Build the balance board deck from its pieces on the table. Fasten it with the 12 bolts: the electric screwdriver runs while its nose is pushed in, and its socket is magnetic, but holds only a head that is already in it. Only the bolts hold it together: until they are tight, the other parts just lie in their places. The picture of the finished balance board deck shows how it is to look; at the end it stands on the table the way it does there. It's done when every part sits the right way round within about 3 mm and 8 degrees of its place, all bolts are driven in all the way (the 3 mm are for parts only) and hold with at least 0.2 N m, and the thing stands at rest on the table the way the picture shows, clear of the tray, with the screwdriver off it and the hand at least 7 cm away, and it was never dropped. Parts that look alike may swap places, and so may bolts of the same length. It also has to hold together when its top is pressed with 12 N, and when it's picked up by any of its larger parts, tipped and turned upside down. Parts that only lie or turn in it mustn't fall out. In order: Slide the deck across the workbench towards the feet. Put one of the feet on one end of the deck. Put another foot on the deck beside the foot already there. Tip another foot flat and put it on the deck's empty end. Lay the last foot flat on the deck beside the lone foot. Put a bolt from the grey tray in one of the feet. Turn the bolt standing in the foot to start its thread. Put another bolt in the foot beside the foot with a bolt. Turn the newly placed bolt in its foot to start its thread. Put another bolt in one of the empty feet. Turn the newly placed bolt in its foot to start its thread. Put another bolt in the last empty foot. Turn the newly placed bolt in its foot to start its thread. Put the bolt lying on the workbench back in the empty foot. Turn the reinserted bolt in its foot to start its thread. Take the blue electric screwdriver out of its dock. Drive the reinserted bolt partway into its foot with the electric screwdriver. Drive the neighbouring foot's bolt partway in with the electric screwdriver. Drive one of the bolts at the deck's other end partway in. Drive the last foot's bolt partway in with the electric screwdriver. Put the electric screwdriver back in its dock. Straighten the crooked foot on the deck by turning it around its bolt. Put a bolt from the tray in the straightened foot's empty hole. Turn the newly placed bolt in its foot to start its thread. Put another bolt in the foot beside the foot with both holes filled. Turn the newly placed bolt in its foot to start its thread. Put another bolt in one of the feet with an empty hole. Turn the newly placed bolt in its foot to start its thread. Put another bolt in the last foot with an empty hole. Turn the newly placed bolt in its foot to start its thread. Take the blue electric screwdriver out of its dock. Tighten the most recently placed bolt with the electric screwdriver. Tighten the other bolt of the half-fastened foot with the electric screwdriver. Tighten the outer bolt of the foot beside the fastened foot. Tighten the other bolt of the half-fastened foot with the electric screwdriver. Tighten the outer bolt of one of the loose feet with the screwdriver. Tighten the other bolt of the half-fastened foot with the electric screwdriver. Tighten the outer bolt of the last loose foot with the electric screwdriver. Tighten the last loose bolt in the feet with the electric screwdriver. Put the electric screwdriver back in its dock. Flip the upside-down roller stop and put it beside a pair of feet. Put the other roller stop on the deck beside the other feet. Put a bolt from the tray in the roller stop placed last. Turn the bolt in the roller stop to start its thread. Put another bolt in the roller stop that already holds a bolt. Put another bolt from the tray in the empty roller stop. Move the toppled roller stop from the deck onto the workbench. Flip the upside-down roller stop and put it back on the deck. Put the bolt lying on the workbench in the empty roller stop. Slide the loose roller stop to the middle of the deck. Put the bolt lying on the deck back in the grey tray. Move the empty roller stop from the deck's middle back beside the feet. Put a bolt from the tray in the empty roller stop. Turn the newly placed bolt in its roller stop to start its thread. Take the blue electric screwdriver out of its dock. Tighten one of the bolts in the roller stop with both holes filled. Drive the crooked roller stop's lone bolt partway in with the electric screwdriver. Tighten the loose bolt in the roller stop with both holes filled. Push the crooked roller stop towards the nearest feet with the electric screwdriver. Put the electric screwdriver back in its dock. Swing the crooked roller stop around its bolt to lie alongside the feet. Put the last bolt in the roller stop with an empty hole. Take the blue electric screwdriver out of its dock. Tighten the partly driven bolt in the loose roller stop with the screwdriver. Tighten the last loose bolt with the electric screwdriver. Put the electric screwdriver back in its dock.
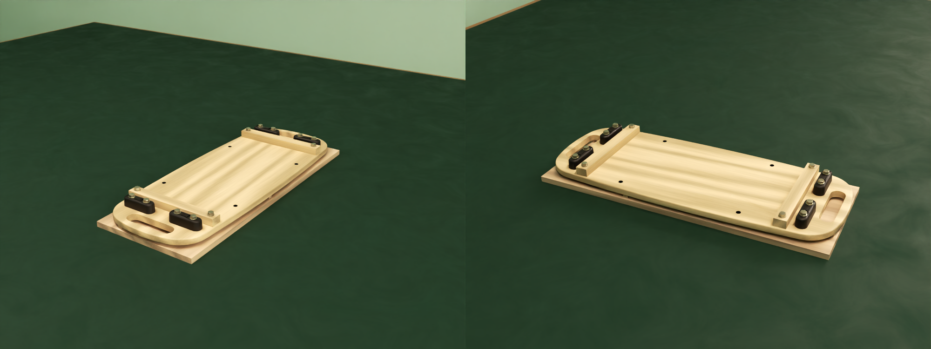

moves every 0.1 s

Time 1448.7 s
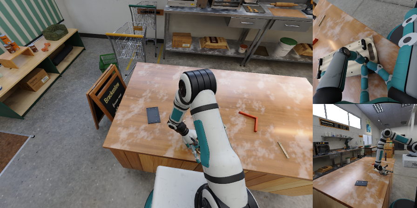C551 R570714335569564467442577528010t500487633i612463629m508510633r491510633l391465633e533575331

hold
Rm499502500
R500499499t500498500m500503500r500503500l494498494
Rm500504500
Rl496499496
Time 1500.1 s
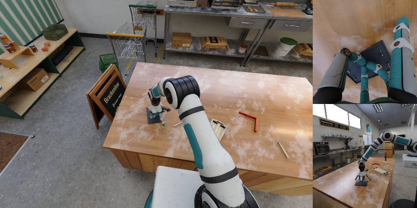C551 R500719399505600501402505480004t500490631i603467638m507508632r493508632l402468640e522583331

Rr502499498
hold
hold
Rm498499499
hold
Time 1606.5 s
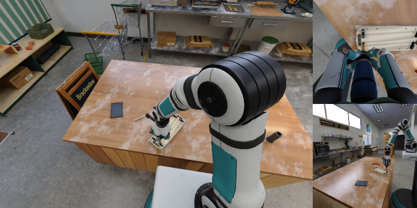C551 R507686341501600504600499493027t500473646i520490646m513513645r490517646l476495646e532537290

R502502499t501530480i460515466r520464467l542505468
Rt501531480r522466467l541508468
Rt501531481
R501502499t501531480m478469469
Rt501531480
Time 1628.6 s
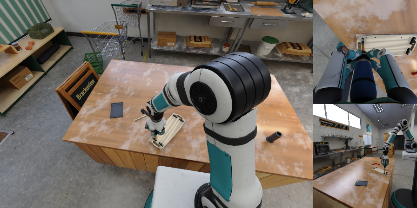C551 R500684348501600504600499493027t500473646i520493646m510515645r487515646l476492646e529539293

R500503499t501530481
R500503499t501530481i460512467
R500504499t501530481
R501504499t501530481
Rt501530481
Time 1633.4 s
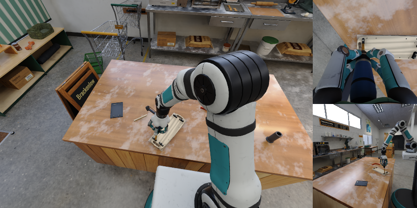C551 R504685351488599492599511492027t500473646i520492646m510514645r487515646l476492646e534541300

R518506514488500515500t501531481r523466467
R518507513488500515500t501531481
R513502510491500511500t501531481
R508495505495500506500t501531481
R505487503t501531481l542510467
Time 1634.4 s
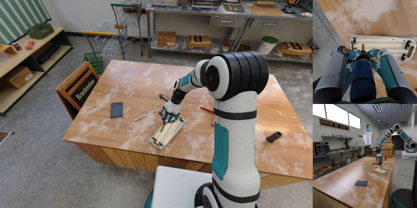C551 R519682368476595482597522491027t500473646i520493646m510515645r487515646l476492646e543548310

R524495536509500490500t501531481
R524495537509500490500t501531481i460512466
R525494537510500490500t501531481
R525494536509500490500t501531481
R521497529507500491500t501531481
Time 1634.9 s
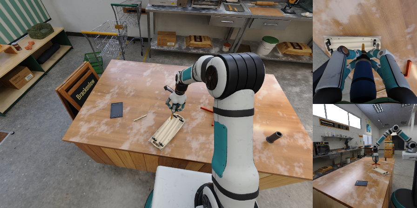C551 R531680387493600496599507493027t500473646i520493646m510515645r487515646l476492646e544550313

R515500520506500494500t501531481
R509501511504500496500t501531480
R506499506t501531480
R503498502501500499500t501531481
Rt501531481
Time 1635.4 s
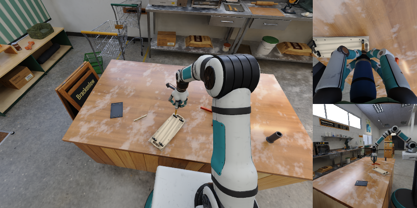C551 R537681396501600503600499493027t500473646i520493646m510515645r487515646l476492646e545552316

Rt501531481
Rt501531481
Rt501531481l542511467
Rt501531481
Rt501531481
Rt501531481
Rt501531481
Rt501531481
Rt501531481
Rt501531481
Rt501531481
Rt501531481
Rt501531481r524467467
Rt501531481
Rt501531481
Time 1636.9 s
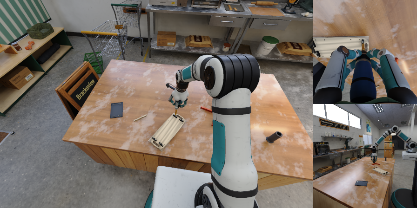C551 R537681396501600504600499493027t500473646i520493646m510515645r487515646l476492646e544552315

Rt501531481
Rt501531481
Rt501531481
Rt501531481
R499499499t501531481
R497499500t501531481r523466467
R496499501t501531481
R497500501t501531481
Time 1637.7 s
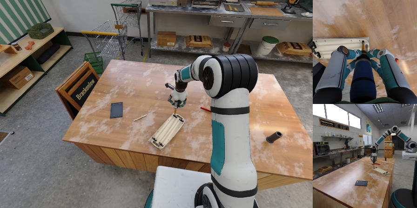C551 R536681396501600504600499493027t500473646i520493646m510514645r487515646l476492646e544553316

R498501500t501531481
R500501499t501531481
R501501499t501531481
R501501499t501531481
R501500500t501531481
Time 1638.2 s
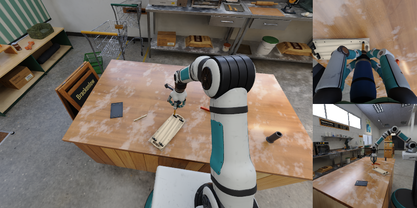C551 R535683397501600504600499493027t500473646i520493646m510514645r487515646l476492646e543554317

R501501499t501531481
R501502499t501531481m478470470
R501503499t501531481
R501504499t501531481
R501504499t501531481l542510467
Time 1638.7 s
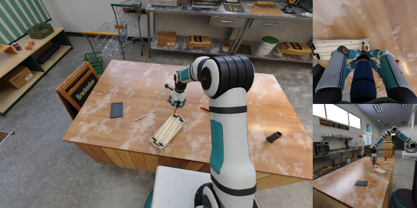C551 R535683397501600504600499493027t500473646i520493646m510514645r487515646l476492646e543554318

Rt501531481
R501503498t501531481
Rt501531481
Rt501531481
R501502497t501531481
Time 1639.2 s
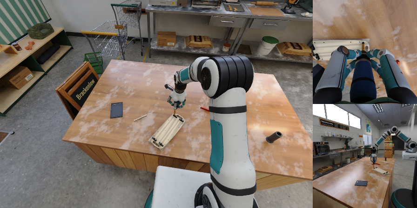C551 R535684397501600504600499493027t500473646i520493646m510514645r487515646l476492646e543555318

Rt501531481
Rt501531481
R502502498t501531481
Rt501531481
R502502499t501531481
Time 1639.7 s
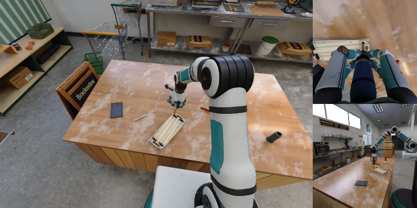C551 R535684397501600504600499493027t500473646i520493646m510514645r487515646l476492646e544555318

R501502499t501531481
R500503499t501531481
Rt501531481
R500503498t501531481
R500503497t501531481
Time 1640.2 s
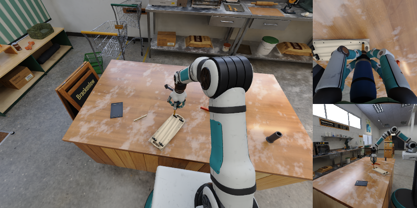C551 R535684397501600504600499493027t500473646i520493646m510514645r487515646l476492646e543555318

Rt501531481
R501502497t501531481
Rt501531481
R502502498t501531481r523467467
Rt501531481
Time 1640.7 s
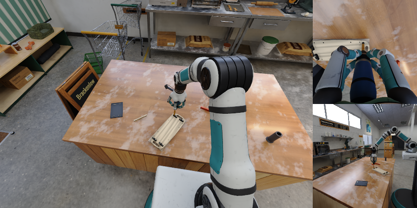C551 R535685397501600504600499493027t500473646i520493646m510514645r487515646l476492646e543555318

Rt501531481
Rt501531481
Rt501531481
Rt501531481
R501502498t501531481
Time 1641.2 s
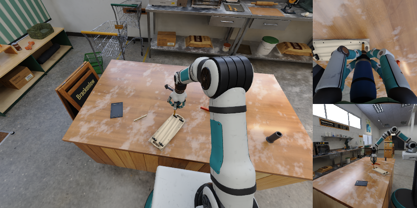C551 R535685397501600504600499493027t500473646i520493646m510514645r487515646l476492646e543555318

R501503498t501531481
Rt501531481
Rt501531481i459511466
Rt501531481
Rt501531481
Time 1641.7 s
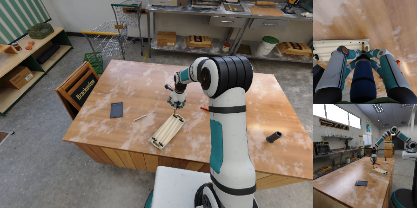C551 R535685397501600504600499493027t500473646i520492646m510514645r487515646l476492646e543555318

Rt501531481
Rt501531481
R501503498t501531481
Rt501531481
Rt501531481
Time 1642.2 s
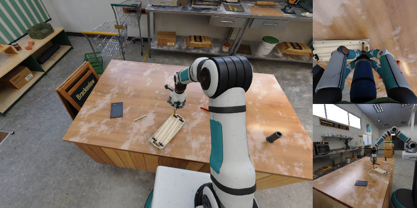C551 R535685397501600504600499493027t500473646i520492646m510514645r487515646l476492646e543555319

Rt501531481
Rt501531481i459512466
Rt501531481
Rt501531481r523467468
R501503498t501531481
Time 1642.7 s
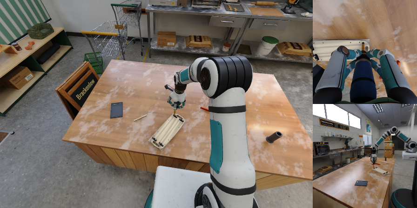C551 R535685397501600504600499493027t500473646i520492646m510514645r487515646l476492646e543555319

Rt501531481
Rt501531481
Rt501531481i460514467r520465468l543507467
Rt501531481i460515466m475472470l542506467
Rt501531481i459513465m477471470l542508467
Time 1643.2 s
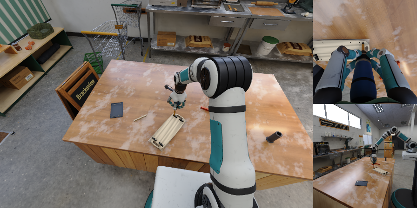C551 R535685397501600504600499493027t500473646i520492646m510514645r487515646l476492646e543556319

Rt501531480
Rt501531481l542510467
Rt501531481
Rt501531481
Rt501531481
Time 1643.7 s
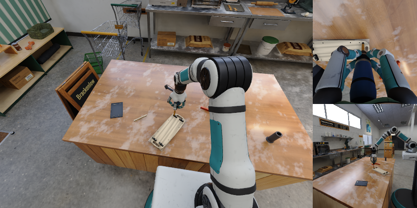C551 R535685397501600504600499493027t500473646i520493646m510514645r487515646l476491646e543555319

Rt501531481
Rt501531481
Rt501531481
Rt501531481r523467468
Rt501531481
Rt501531481
Rt501531481
Rt501531481
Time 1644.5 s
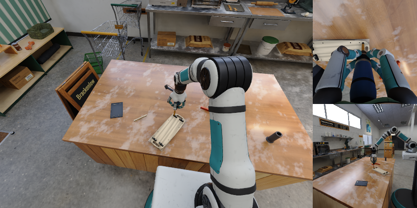C551 R535685397501600504600499493027t500473646i520493646m510514645r487515646l476491646e543555319

R500501497501500499500t501531481
R498499495502500498500t501531480m479470471
R494499492504500494500t501531480
R488500488508500489500t501531480
R483501484511500485500t501531480
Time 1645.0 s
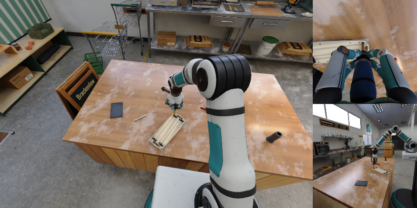C551 R532685394513598513599488492027t500473646i520492646m510514645r487515646l476492646e540553315

R481503482512500484500t501531480
R482505482512500484500t501531481
R482506483511500484500t501531480
R486503487509500488500t501531480
R494495493t501531481
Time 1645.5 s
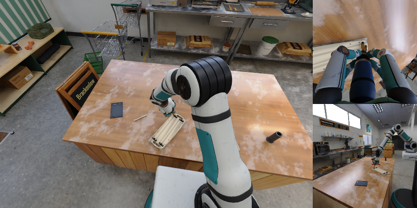C551 R524687388536588531593466488026t500473646i520492646m510514645r487515646l476491646e527552310

R501488498t501531481
R506484501497500503500t501531481
R511486503494500507500t501531481
R517489506491500511500t501531480
R522492507489500514500t501531480
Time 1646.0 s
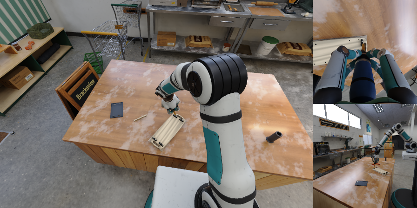C551 R529681390526594522596476490026t500473646i520492646m510514645r487515646l476491646e533548309

R524492509489500516500t501531480
R524493508489500515500t501531480
R523494508489500515500t501531480
R517497507492499512500t501531480
R509504503496499506500t501531480
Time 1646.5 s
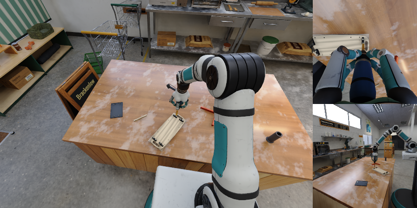C551 R539680393502600504600499493026t500473646i520492646m510514645r487515646l476491646e544550313

R503506499t501531480m478471471
R501503499t501531480
Rt501531480
Rt501531480
Rt501531480
Rt501531480
Rt501531480
Rt501531480
Rt501531480
Rt501531480
Rt501531480m479471471
Rt501531480
Rt501531480
Rt501531480
Rt501531480
Rt501531480
R501499499t501531480
